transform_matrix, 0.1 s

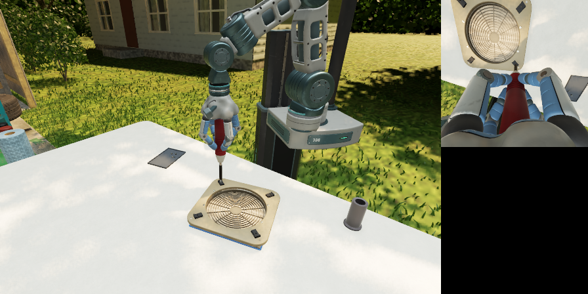R 223 -381 185, 0 2 -100, -96 -29 0, 26, tips 0 -20 156, 23 0 156, 0 25 156, -23 0 157. Base. Camera 879 -498 523, -87 15 -47, 17 98 0
matrix: 0.292 -0.956 -0.004 0.223 -0.956 -0.292 0.025 -0.381 -0.025 -0.004 -1.000 0.185; gripper: 0.026; thumb: 0.000 -0.020 0.156; index: 0.023 0.000 0.156; middle: 0.000 0.025 0.156; ring: -0.023 0.000 0.157
base: 0.000 0.000 0.000

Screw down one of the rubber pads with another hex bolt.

matrix: 0.292 -0.956 -0.004 0.224 -0.956 -0.292 0.024 -0.381 -0.024 -0.003 -1.000 0.188; gripper: 0.012; thumb: 0.001 0.001 0.144; index: -0.014 -0.001 0.131; middle: 0.003 -0.012 0.131; ring: 0.017 -0.001 0.128
